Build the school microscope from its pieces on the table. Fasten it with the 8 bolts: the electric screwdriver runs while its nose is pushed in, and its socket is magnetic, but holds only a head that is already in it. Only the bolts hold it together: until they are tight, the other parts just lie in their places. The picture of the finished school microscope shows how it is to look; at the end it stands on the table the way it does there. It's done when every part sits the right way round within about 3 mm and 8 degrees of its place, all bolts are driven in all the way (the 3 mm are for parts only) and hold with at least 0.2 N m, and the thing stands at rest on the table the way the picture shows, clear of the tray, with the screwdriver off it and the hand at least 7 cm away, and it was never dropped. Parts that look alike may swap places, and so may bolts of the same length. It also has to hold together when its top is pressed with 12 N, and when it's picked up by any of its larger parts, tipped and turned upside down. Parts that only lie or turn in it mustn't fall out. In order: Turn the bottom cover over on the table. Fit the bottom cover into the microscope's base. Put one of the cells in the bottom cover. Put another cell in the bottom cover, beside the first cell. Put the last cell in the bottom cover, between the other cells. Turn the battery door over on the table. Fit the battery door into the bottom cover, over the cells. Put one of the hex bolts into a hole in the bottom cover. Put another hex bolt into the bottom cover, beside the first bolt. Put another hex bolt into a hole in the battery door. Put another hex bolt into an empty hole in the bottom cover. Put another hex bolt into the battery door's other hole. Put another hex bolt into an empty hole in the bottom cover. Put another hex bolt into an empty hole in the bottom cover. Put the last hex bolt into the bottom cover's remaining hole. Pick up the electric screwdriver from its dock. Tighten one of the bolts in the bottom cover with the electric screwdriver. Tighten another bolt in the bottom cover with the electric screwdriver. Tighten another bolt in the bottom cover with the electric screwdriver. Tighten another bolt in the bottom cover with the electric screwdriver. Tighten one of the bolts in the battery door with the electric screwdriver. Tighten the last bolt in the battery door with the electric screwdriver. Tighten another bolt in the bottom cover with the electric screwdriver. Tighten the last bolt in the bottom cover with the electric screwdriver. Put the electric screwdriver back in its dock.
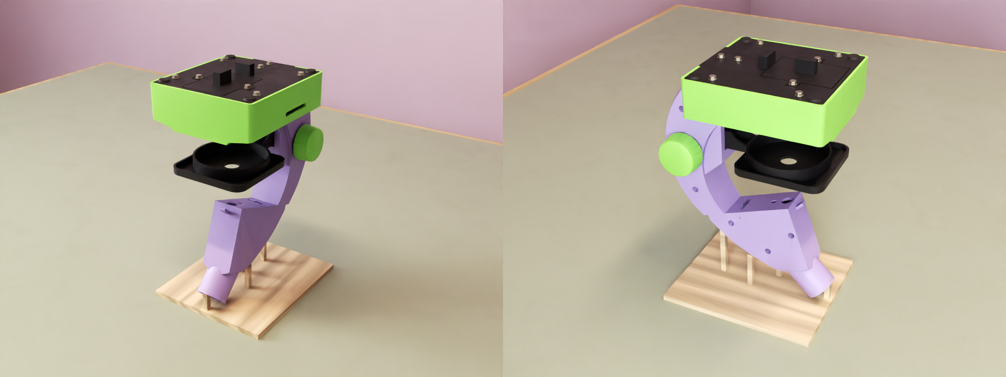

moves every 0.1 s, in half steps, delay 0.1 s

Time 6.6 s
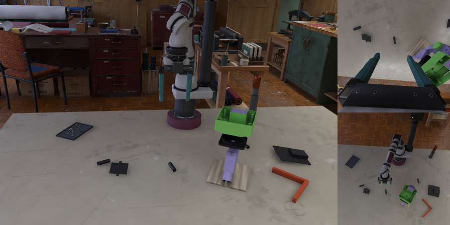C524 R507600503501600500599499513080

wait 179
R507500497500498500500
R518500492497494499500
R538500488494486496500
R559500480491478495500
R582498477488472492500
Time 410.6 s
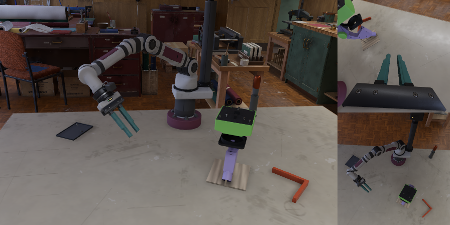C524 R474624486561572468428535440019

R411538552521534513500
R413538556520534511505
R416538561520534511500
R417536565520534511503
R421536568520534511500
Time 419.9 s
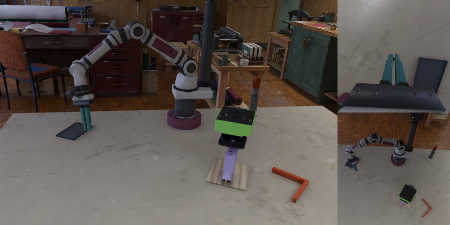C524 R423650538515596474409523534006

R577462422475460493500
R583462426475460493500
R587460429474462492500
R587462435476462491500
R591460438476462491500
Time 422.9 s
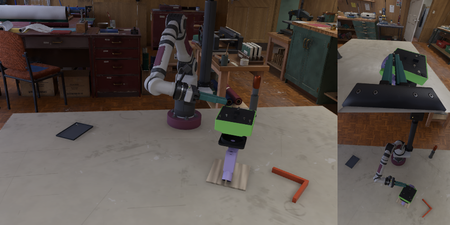C524 R555598507598522501501500400006

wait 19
R500502500
R500506500499498498500
R500508500
R500510500
R498510501
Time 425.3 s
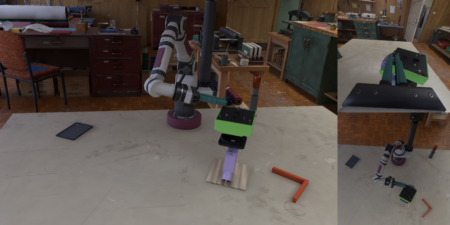C524 R555599507598521502502500400006

R499508498
R499508498
R500508500
R500508500
R500504500
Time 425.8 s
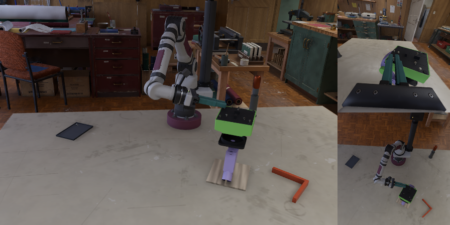C524 R555601507598521502502500400006

hold
hold
hold
hold
R500500500500500500514
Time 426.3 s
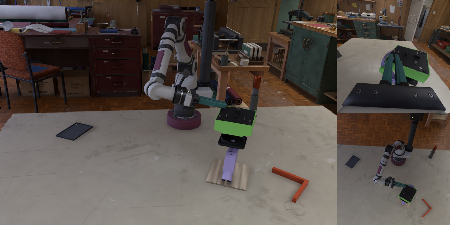C524 R555601506598521502502500400006

R500500500500500500504
hold
hold
hold
hold
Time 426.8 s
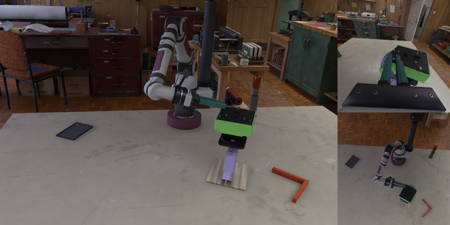C524 R555601506598521502502500400010

hold
hold
hold
hold
hold
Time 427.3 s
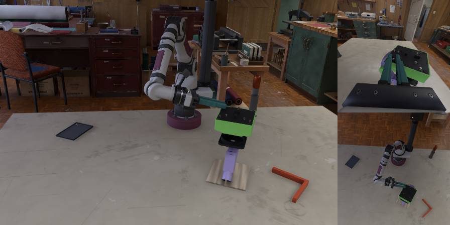C524 R555601506598521502502500400010

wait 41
R500496500
R500490500
R498482501498500501500
R493476499496500502500
R480480494487502506500
R466488487478504510500
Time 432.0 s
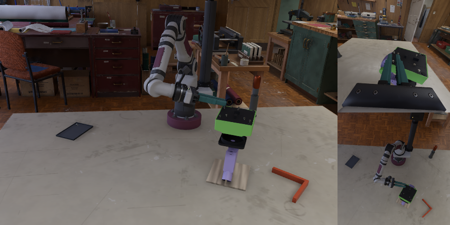C524 R554598506598522502502499400010

R448502481467506515500
R430516476456506519500
R417530475450506524500
R409536477447504528505
R403538479446502532500
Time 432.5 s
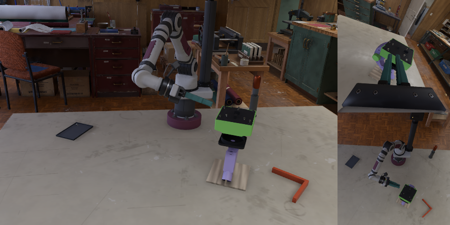C524 R540600501594533489500468405010

R399540483447502534503
R394542488451500537500
R394542492454496540500
R393540499458494543500
R393540506458492545500
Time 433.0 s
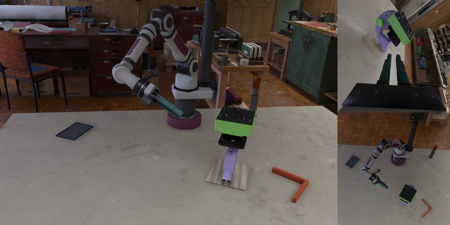C524 R513611497582550470516432429013

R392540513463490545500
R391540515467488545504
R391540522470488546500
R394540527473486547500
R394538533477484547500
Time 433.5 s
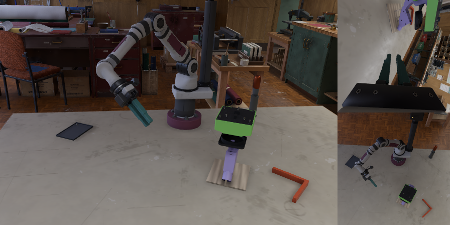C524 R485622500564565459549425456017

R396538537481482546500
R399538543484480544500
R401538548489478544503
R403536552491476543500
R404536555494476542500
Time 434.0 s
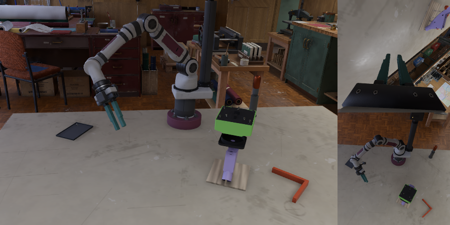C524 R458631510544578455580443479020

R407536563498476540500
R409536566500474539500
R414534568504472538500
R418536571505472537503
R423534578508472534500
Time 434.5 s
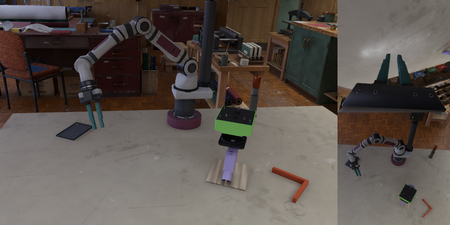C524 R434640525526588460596473501020

R425534583509470531500
R429534586512470527500
R432534589514470527500
R436536594515468524500
R441534594516468521503
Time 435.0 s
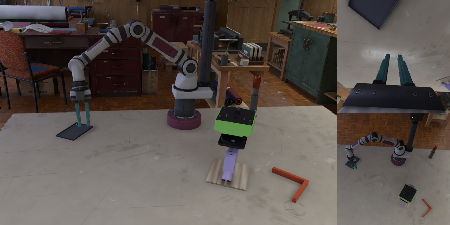C524 R415649546511595472597496526023

R446534596519468518500
R451534598520468515500
R455534601521468513500
R460532603519468509500
R467528593518472507500
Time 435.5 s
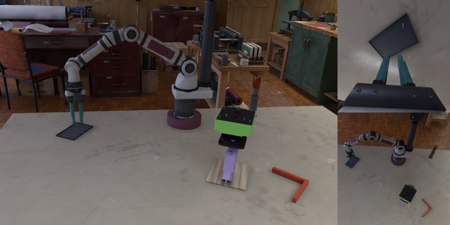C524 R401657571503599488585504552023

R473524582516476506500
R481518561512482503500
R488512542509486500500
R494508520
R499504507503498501500
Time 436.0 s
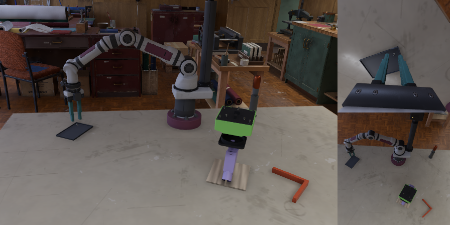C524 R394662589501600499573500568026

hold
R500500500
hold
hold
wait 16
R500500500500500500493
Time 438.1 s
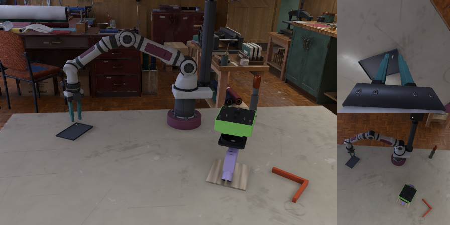C524 R394662590501600500573499569026

R499506498
R499514498502504499488
R500520496
R501522497501504502500
R499516498
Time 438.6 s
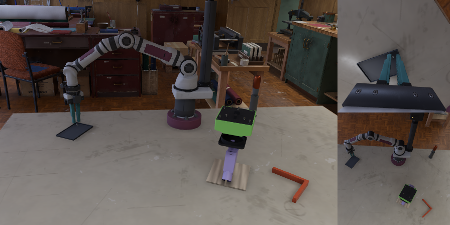C524 R394666590501600501574498567013

R498510501
hold
hold
R500500500500500500487
hold
hold
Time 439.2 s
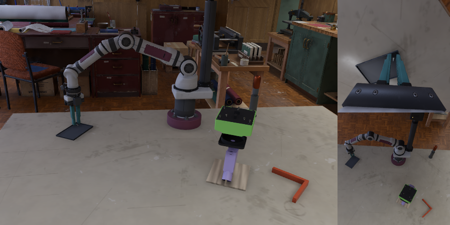C524 R394667590500600501575499567013

hold
hold
hold
hold
R500500500
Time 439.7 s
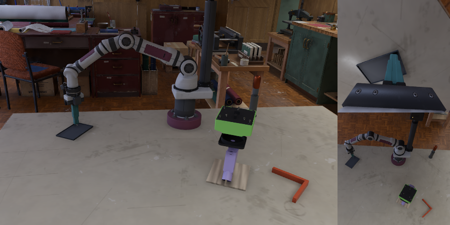C524 R394667590500600501575499567000

hold
hold
hold
hold
hold
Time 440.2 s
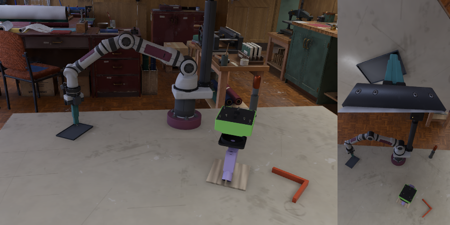C524 R394667590500600501575499567000

R500502500
R500504500
R502506499
hold
R502506499
hold
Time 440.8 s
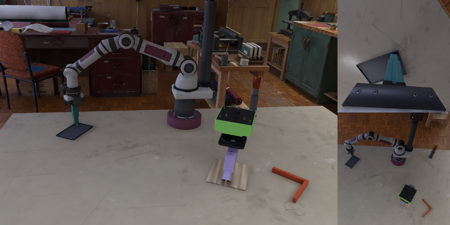C524 R394667590500600501575499567000

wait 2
R500506500500500500514
R500506500500500500507
hold
R502506499
R500500500500500500512
R500496500
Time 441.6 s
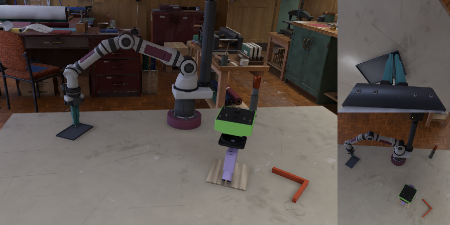C524 R394667590500600501575499567004

R501492502500500500525
R501484502
R500476500500500500510
R500476500
R500482500
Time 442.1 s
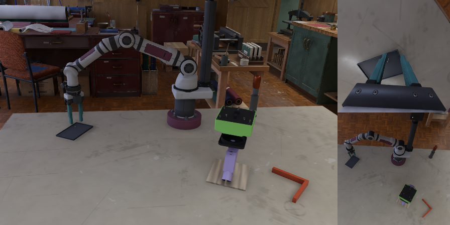C524 R394664590500600501575499566040

hold
hold
hold
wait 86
R500498500500504500500
R499496498500512500500
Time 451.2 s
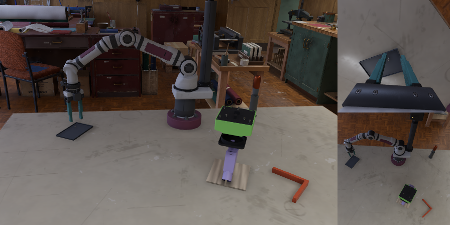C524 R394662590500600501575499567040

R501494497500524500500
R501492497500536500500
R500492496500548500500
R499494494500556500503
R499498494500562500500
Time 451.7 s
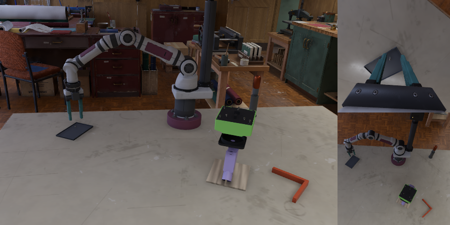C524 R394660590500600501589499546040

R502500495499562498497
R503502497499562498500
R502502495500562500495
R502500495500564500500
R502500495500564500500
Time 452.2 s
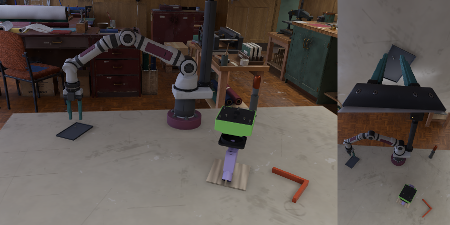C524 R395660589501600500600499493036

R500500496500564500500
R500500496500562500500
R499500494498562501500
R501502493498562501497
R501502493500562500507
